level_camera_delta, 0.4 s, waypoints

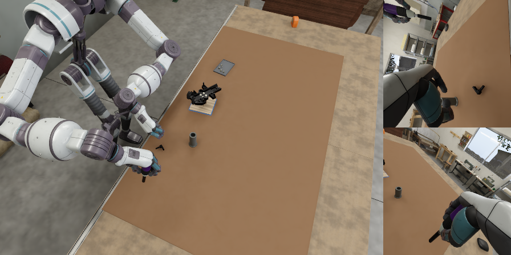R -187 941 486, 1 100 0, 100 -1 1, 25, tips 22 37 152, 33 83 154, 9 83 153. L -165 1136 822, 55 79 26, -47 3 88, 9, tips 24 -37 133, 26 -79 135, 8 -54 93. Base. Camera 2033, 0 80 59, 100 0 0

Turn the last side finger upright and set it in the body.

R500499500500500500485t501522493i498490497m499487495 L469588470503489485499t500500500i500500500m500500500 B500500500
